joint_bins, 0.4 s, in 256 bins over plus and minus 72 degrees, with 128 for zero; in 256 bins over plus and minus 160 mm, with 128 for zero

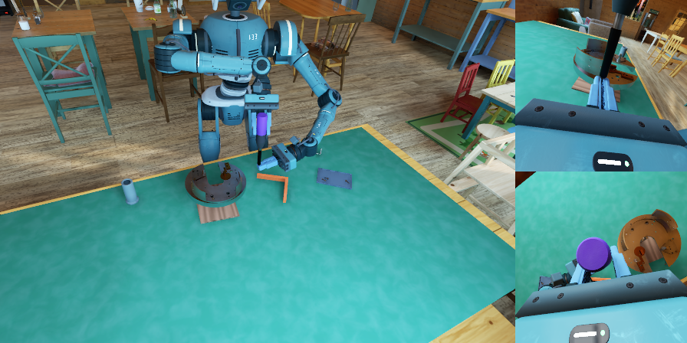R joints 101 9 -94 91 -114 86 -91, 534 29 303, 57 -5 -82, -9 -100 -1, 35. L joints 41 36 -60 80 -41 38 -92, 528 39 144, 25 -95 -17, -97 -26 0, 3. Torso joints 412. Base. Camera 1368 -167 876, -73 17 -66, 18 98 6

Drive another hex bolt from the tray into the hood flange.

128 127 128 127 128 128 128 2 128 128 128 128 128 128 128 0 128 128 128 128
